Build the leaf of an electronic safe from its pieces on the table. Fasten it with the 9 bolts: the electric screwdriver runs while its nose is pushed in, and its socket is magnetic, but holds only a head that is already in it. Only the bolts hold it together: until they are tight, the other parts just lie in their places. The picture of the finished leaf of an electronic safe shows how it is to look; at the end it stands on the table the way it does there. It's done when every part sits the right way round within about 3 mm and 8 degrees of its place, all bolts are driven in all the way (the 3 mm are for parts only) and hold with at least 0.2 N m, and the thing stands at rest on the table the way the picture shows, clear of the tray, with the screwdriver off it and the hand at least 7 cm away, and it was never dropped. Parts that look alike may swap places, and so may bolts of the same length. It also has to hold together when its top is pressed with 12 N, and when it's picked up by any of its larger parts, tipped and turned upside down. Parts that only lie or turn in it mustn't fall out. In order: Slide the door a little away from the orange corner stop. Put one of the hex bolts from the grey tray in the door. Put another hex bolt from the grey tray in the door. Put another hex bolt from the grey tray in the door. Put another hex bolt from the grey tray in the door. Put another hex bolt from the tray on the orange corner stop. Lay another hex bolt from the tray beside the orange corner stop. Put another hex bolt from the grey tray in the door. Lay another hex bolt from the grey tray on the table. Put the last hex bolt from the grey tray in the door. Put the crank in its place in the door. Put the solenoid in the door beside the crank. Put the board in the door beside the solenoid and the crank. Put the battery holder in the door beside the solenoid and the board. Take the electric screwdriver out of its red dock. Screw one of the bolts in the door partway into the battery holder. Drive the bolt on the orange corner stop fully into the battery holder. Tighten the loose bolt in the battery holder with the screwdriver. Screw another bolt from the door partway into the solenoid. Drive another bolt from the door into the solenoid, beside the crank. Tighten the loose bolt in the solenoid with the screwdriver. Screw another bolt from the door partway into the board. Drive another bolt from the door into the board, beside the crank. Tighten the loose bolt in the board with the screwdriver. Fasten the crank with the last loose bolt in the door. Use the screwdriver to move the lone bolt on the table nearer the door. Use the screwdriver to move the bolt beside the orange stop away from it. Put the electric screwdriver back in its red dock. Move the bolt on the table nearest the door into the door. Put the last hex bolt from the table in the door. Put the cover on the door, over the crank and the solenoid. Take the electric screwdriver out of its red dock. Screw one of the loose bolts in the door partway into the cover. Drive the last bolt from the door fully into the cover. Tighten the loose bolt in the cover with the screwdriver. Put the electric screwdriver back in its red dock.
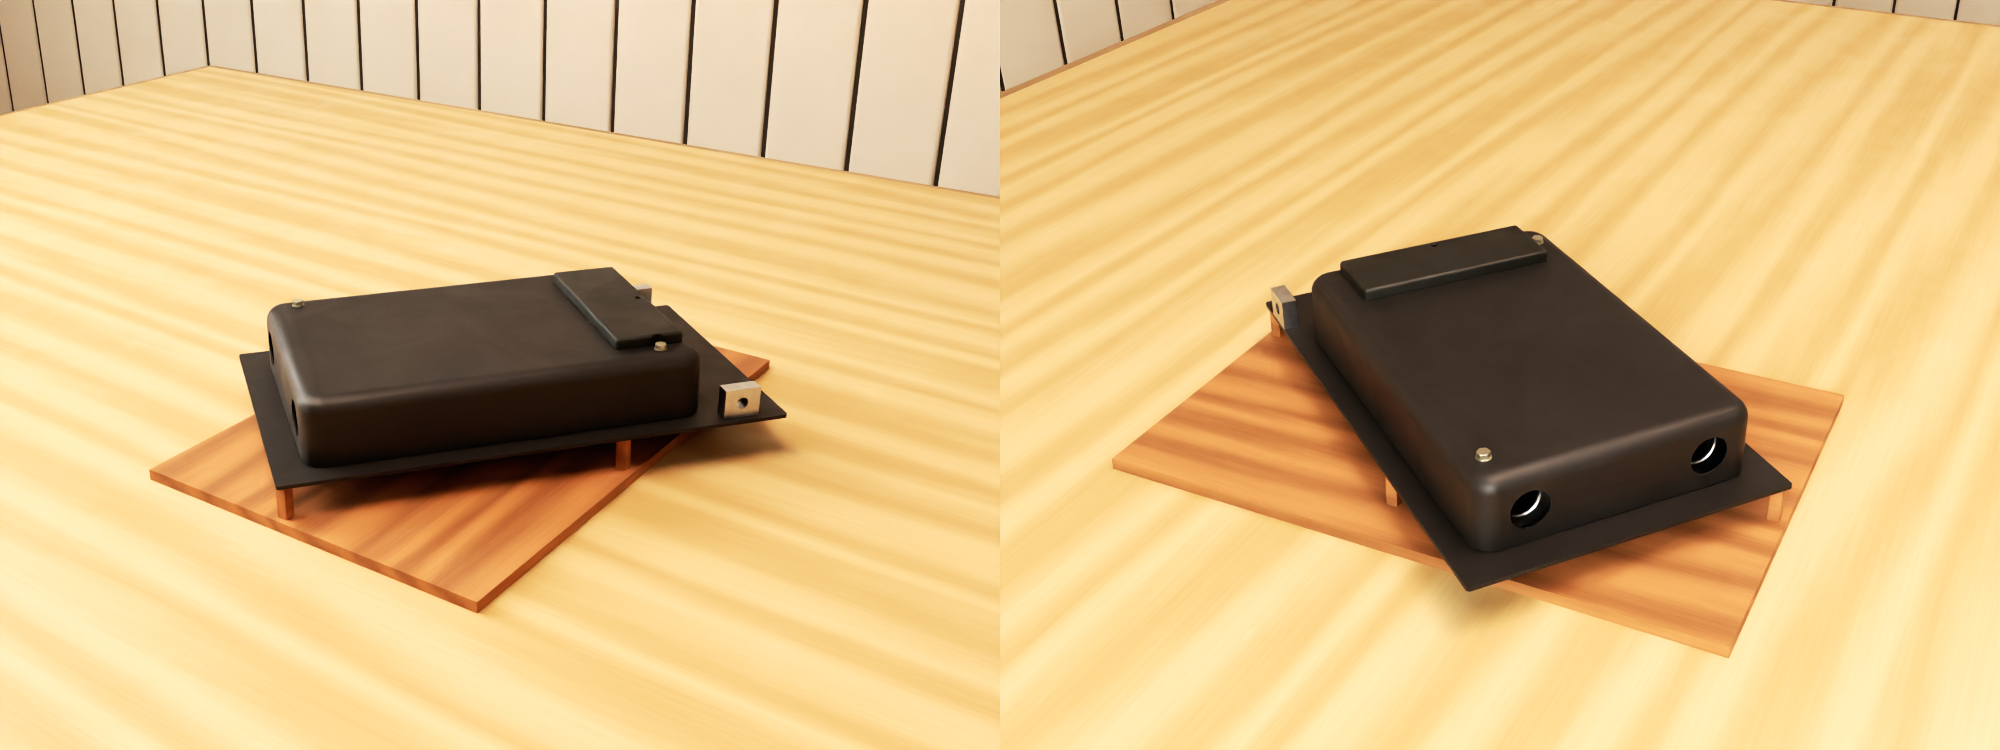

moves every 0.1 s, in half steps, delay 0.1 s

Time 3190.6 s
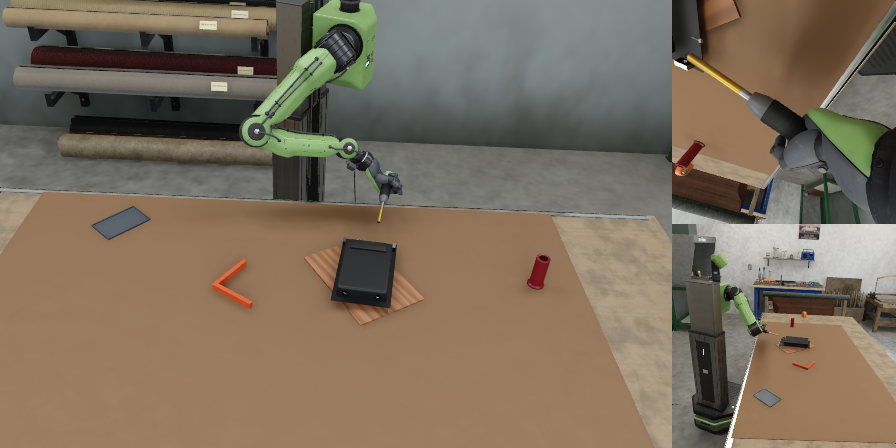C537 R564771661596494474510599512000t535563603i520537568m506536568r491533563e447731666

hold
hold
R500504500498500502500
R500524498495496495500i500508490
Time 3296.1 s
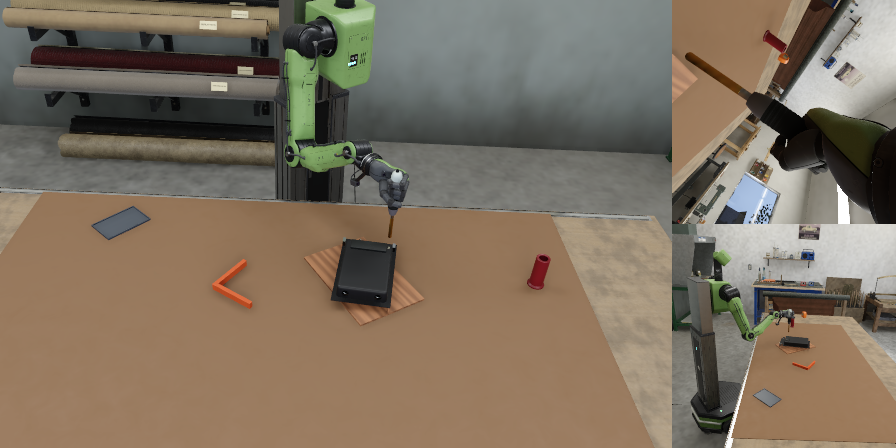C537 R547733585494506400600505494000t535563603i520538568m505537568r491534562e481758683

R499432502m500509490e499430502
R502434501e498426506
R502440501e498424508
R501450502e495428511
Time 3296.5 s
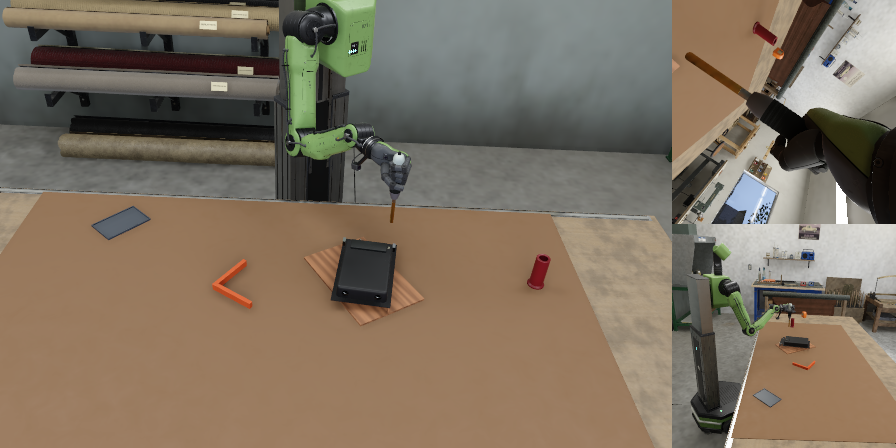C537 R547719585494506400600505494000t535563603i520537568m505536567r491533562e481747682

R501462502e492438512
R501478502e494454513
hold
hold
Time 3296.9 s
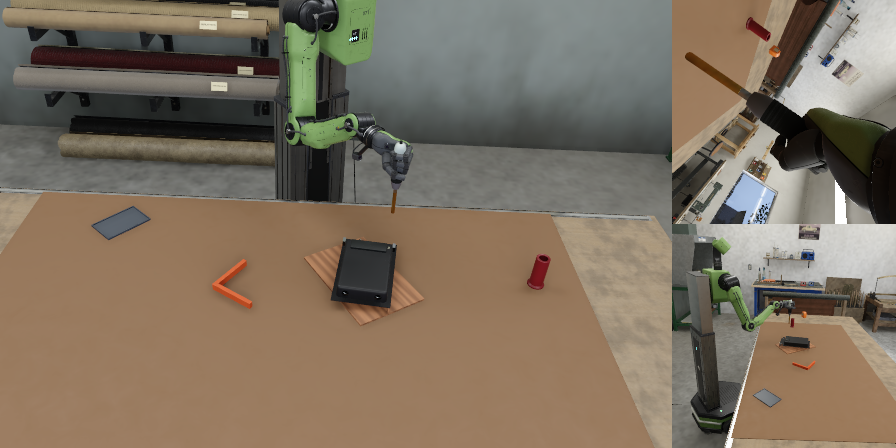C537 R547712585494506400600505494000t535563603i520537568m505536567r491533562e481736683

hold
R500496500
hold
hold
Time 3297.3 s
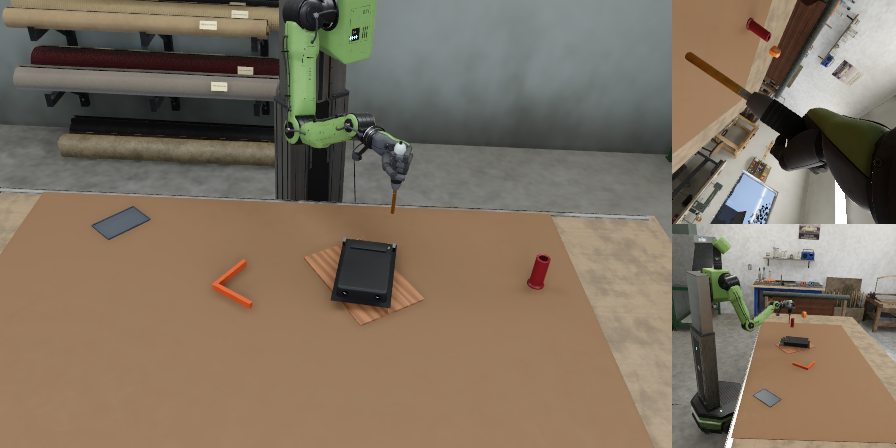C537 R547713585494506400600505494000t535563603i520537568m505536567r491533562e481736683

R503498503m501510491 B500500502
R511498505 B500500510
R528498510500498500500 B500500522
R551500519500496500500 B500500536
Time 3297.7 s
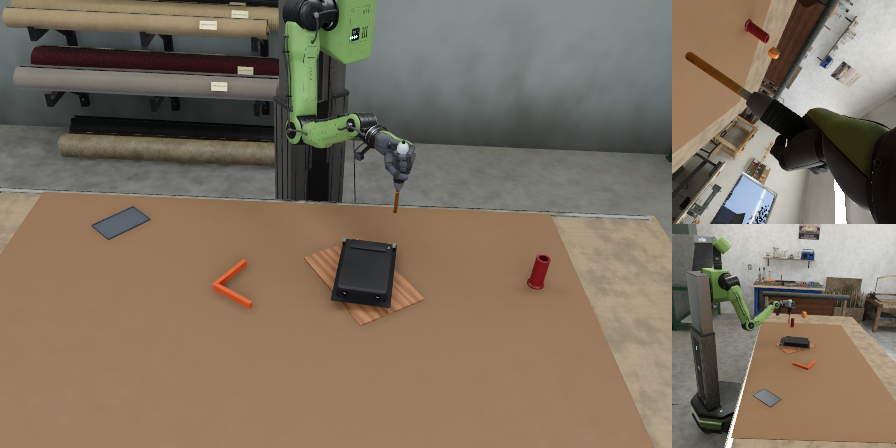C537 R550713586496506400600505496000t535563603i520538568m506537568r491534562e482736683

R565500526500494500500 B500500548
R568498529502494501500i501507489m499509491 B500500558
R562496530502494501500 B500500566
R550496530503494499500 B500500573
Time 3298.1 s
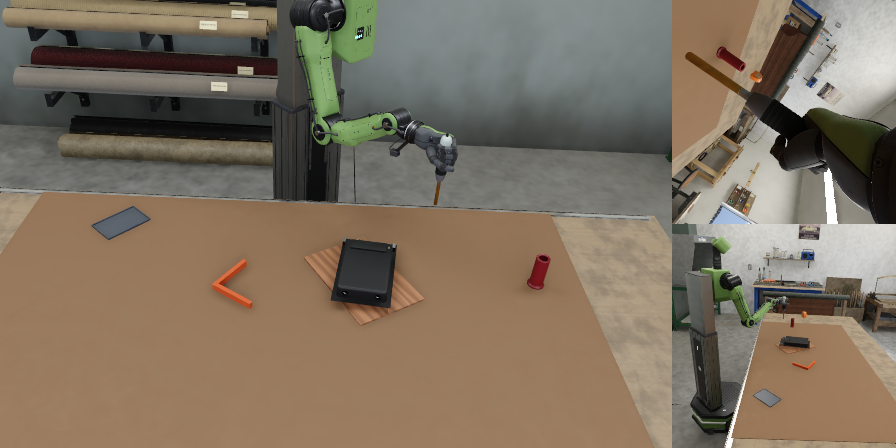C537 R591713604517506402598505518000t535563603i520537568m505537568r491533562e508737688

R542496529501494498500 B500500578
R533496527500496500500 B500500581
R522498521502496501500 B500500581
R511498513 B500500580
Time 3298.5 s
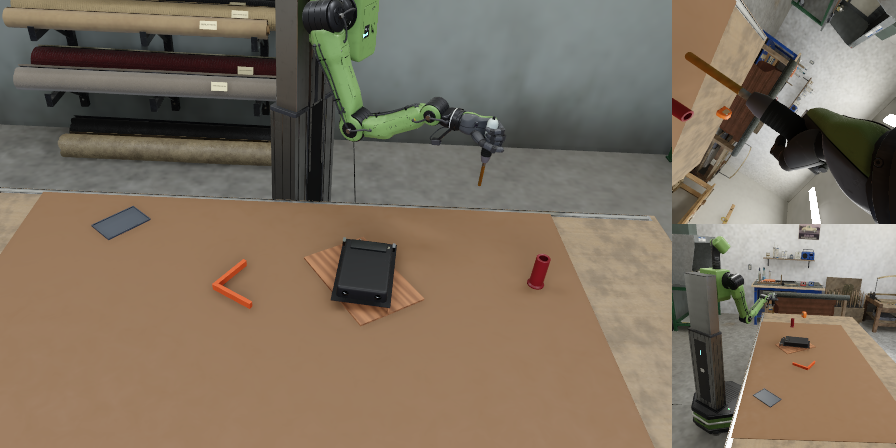C537 R624713630539505408592505540000t535563603i520537568m505537568r491534562e524736695

R500498503 B500500576
R491498495500500500500 B500500571
R485498484500502500500 B500500562
R479498473501504499500i500507490 B500500553
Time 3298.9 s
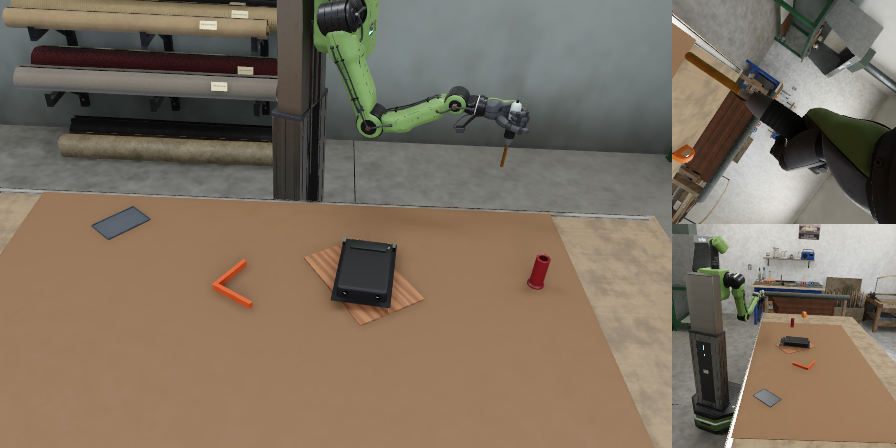C537 R648713659558506419581505558000t535563603i520537568m505537568r491534562e536736702

R473500460502504499500 B500500542
R468500451500506500500 B500500531
R466498446501506502500 B500500518
R465498442503506501500i501507490
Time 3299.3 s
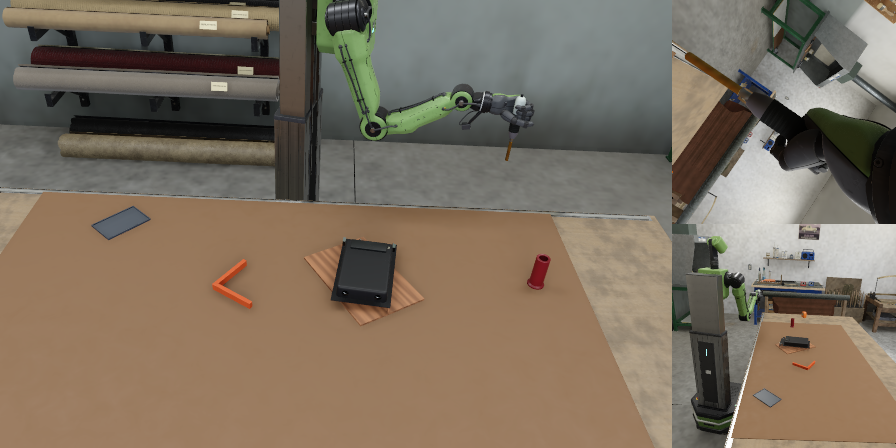C537 R652713667564505423577505564000t535563603i520537568m505537568r491534562e539737699

R466498441503506501500
R472498454500504500500
R482498473
R492498488501502502500m501510491
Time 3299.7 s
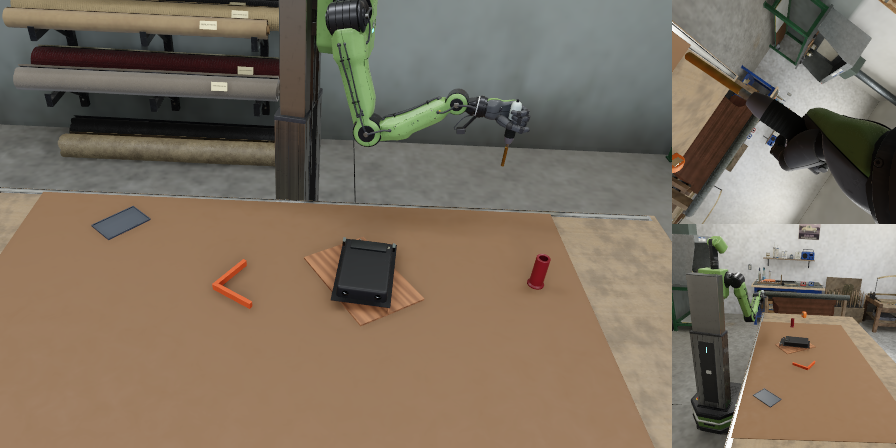C537 R647713657561505421579504562000t535563603i520537568m505537567r491534562e533737688

hold
hold
hold
hold
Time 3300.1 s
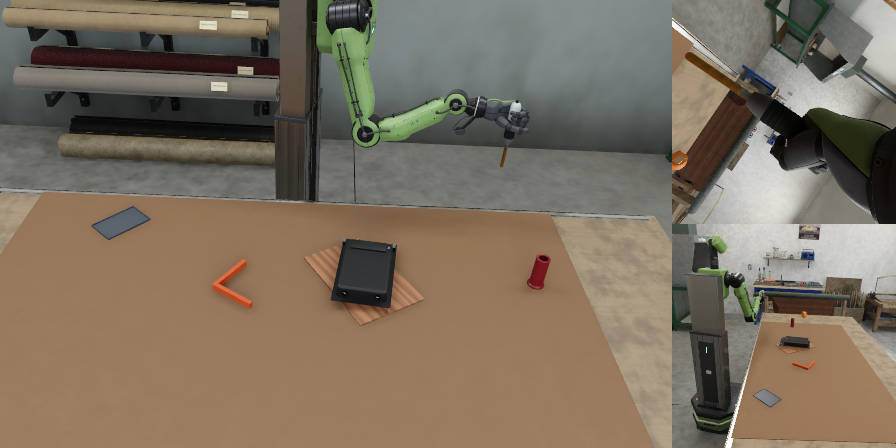C537 R646713656561506421579505561000t535563603i520537568m506537567r491534562e532736686

Rm500509491
hold
E497501
R498498501m499510491 E478504
E448510
Ri501507490 E412516
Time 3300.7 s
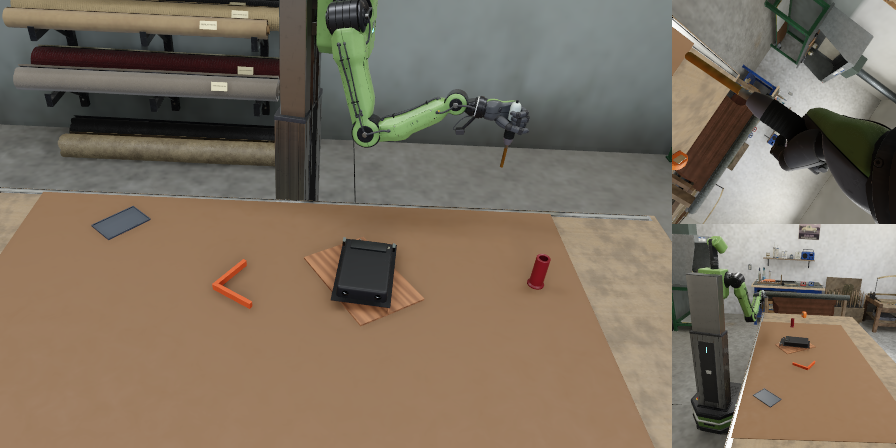C537 R646713656561506421579505561000t535563603i520537568m506537567r491534562e532736686

E383521
E366524
E366524
E381522
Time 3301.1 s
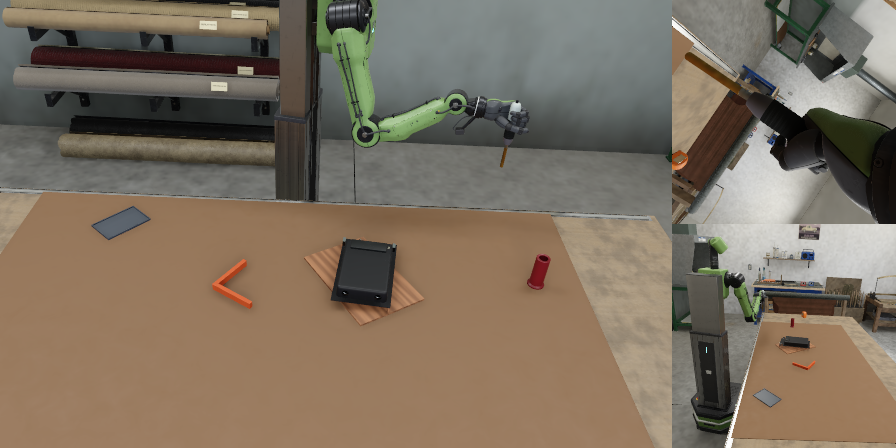C537 R646713655561506421579505561000t535563603i520537568m505537567r491534562e532736686

E410516
hold
hold
hold
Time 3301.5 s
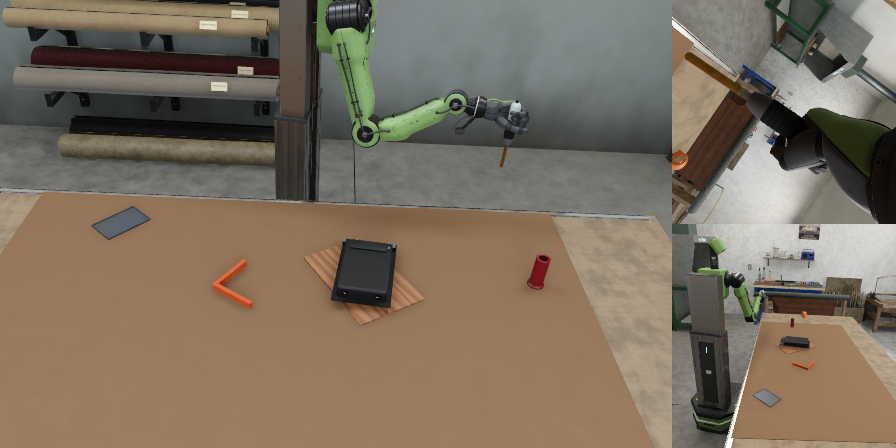C537 R646713656561506421579505561000t535563603i520537568m505537567r491534562e532736686

hold
Rm500510491
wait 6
Rm501510491
hold
hold
hold
hold
Rm500510491
hold
Rm499510491
hold
hold
hold
hold
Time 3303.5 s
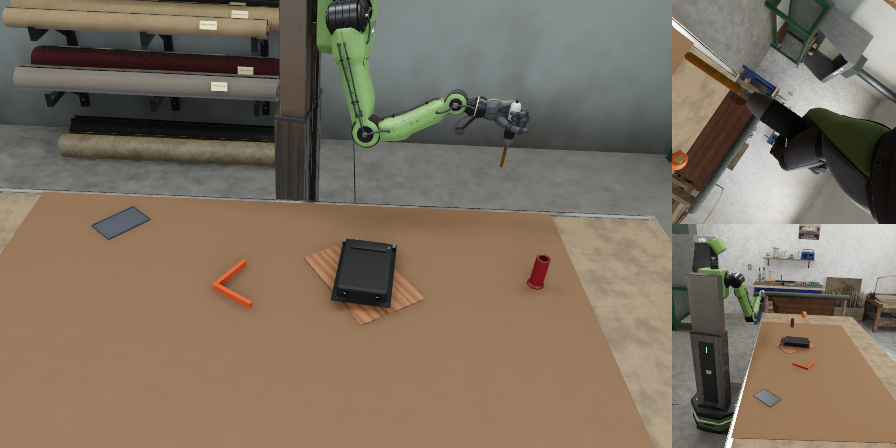C537 R646713656561506421579505561000t535563603i520537568m505537567r491534562e532736686

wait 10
Rm500510491
hold
hold
R500500502
R488512497495500506500
R469528489491500511500
R447546481484500519500
R434558480478498524500
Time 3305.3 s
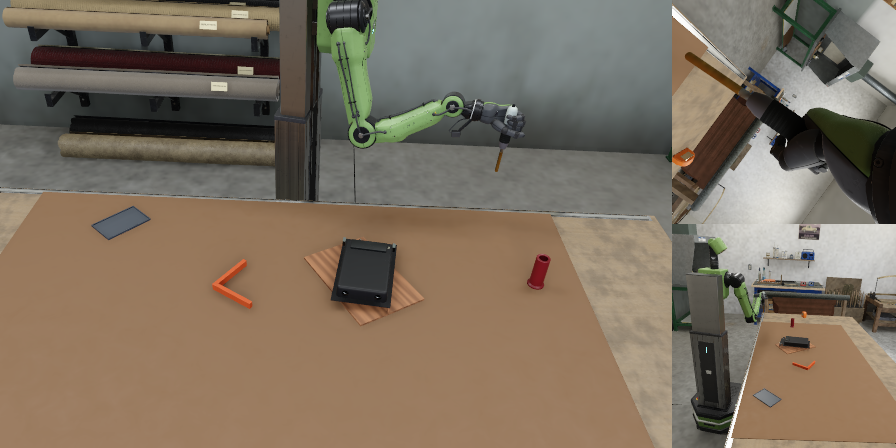C537 R642717654560505421579511561000t535563603i520537568m505537567r491534562e529737684

R427566481473496528500
R427566481473496528500
R425562485473494528500
R423556489475492528500
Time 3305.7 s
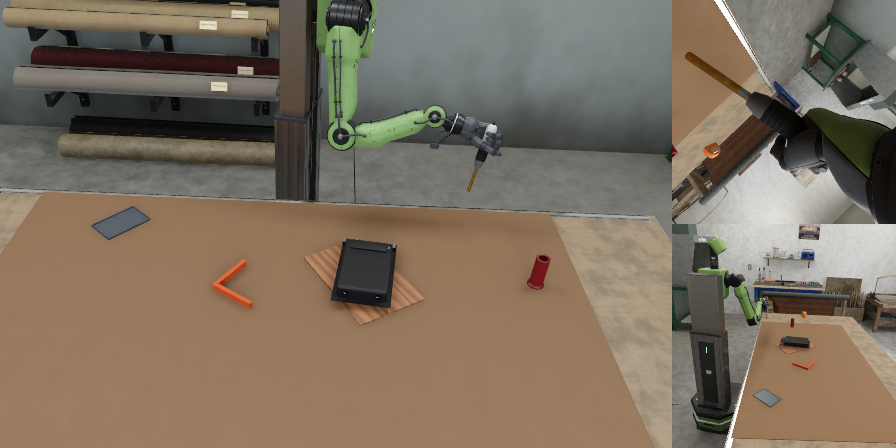C537 R625731649562501422571540557000t535563603i520537568m505537567r491534562e509736677

R422552493475492530500
R422548495475490530500
R424546497475488530500
R426544499477486528500
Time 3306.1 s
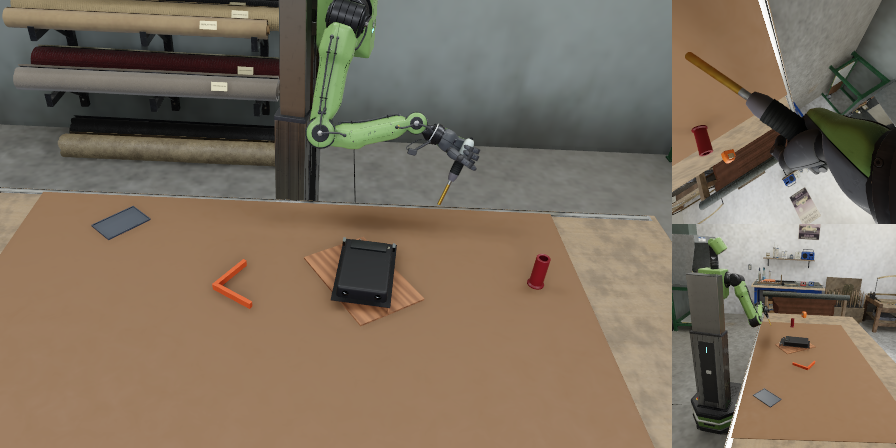C537 R611740648567500426559561553000t535563603i520537568m505537567r491534562e497733672

R428542502477486528500
R427538506477484528500
R425534507479484528500
R425532509479482528500m501510491
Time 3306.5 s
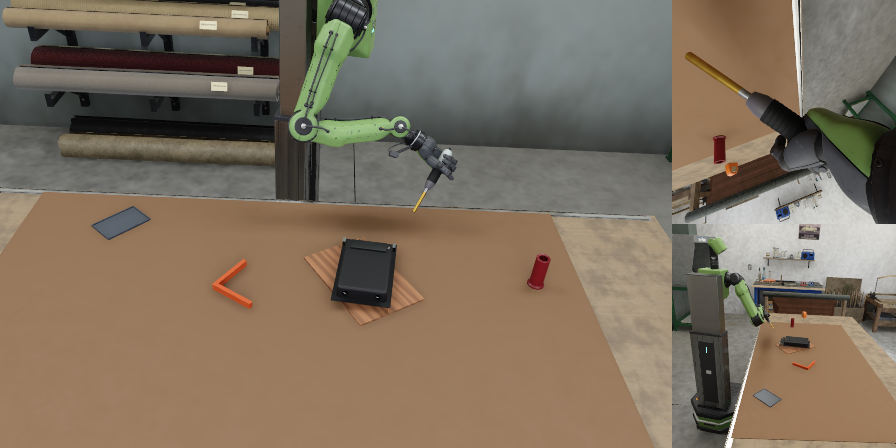C537 R597749648575502433540579546000t535563603i520537568m505537567r491534562e483725666

R427528511479480528500
R427524513481480528500
R428522518483478529500
R428522520483478529500
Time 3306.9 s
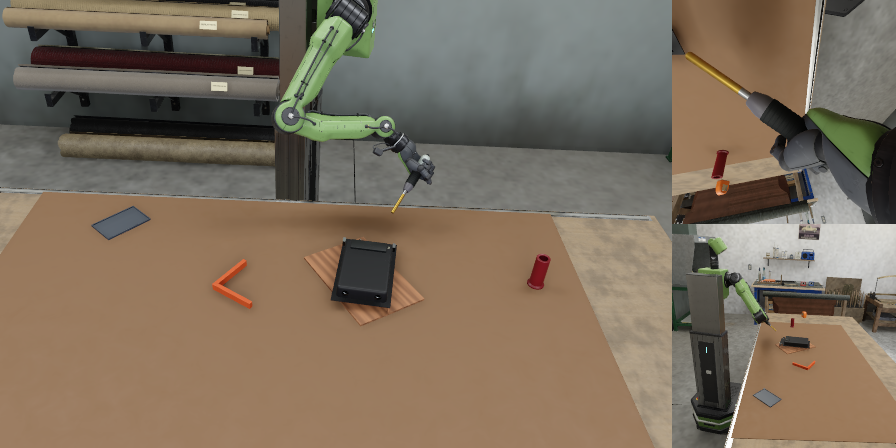C537 R583755651582508444517591538000t535563603i520537568m506537567r491534562e472715660

R430520520483476529500m499510491
R432516520486476527500
R434514522486474527500
R431512526488474527500
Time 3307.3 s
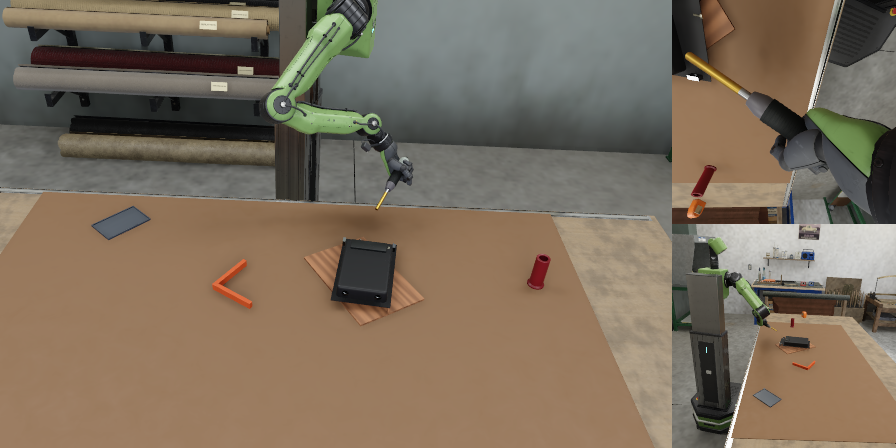C537 R569759656589518457494596528000t535563603i520537568m505537567r491534562e465704654

R433518528488472525500
R433526528490470523500
R448548517491472511500
R464574503492476497500
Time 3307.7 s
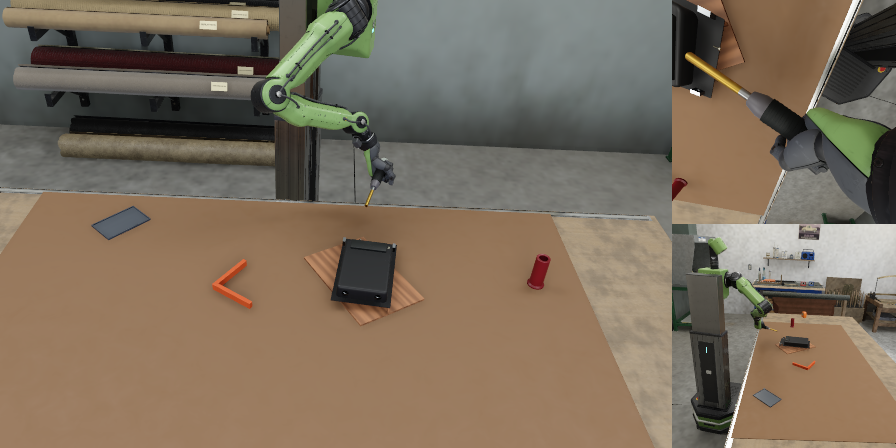C537 R556764662592529474474595517000t535563603i520537568m505537567r491534562e461694651

R476586498495484486500
R484578503496492482500
R489564509498496482500
R491550513497498486500
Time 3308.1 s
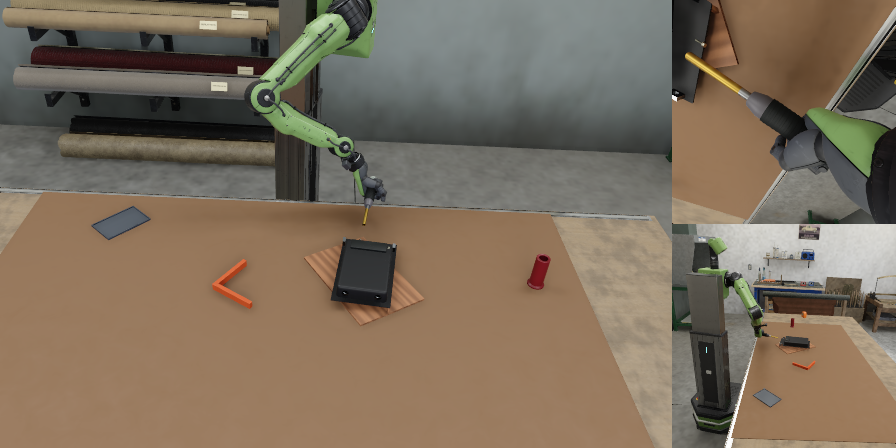C537 R552781662597518482484598511000t535563603i520537568m505537567r491534562e453703666

R493530511499498492500
hold
hold
hold
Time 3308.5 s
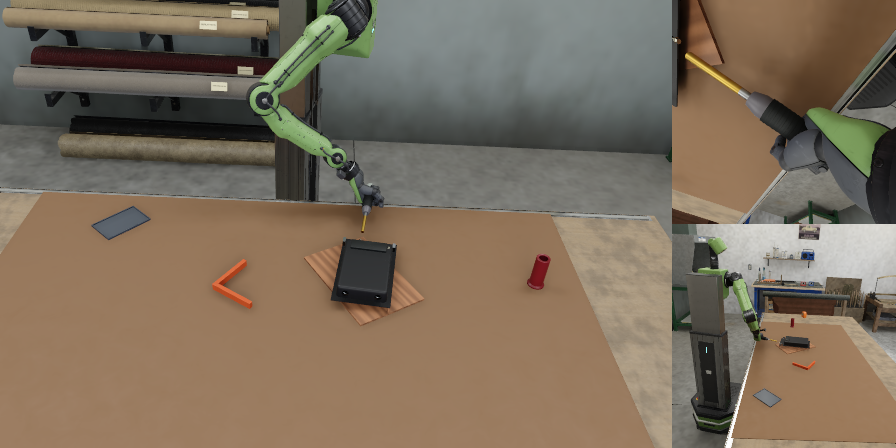C537 R551786664598511483490599510000t535563603i520537568m505537567r491534562e452709676

hold
R500500500500500502500
hold
hold
R500498502
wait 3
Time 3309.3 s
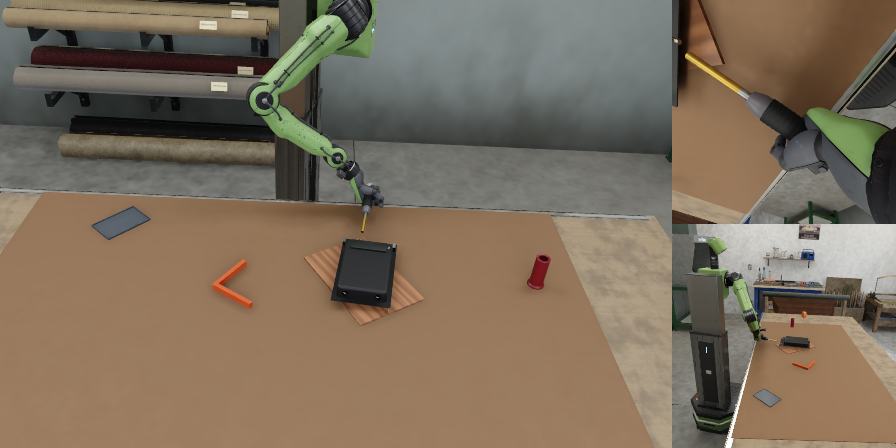C537 R551786664598512483490599510000t535563603i520537568m505537567r491534562e452709676

hold
Rm501510492
hold
R500498500498500502500
hold
hold
Rm499510491
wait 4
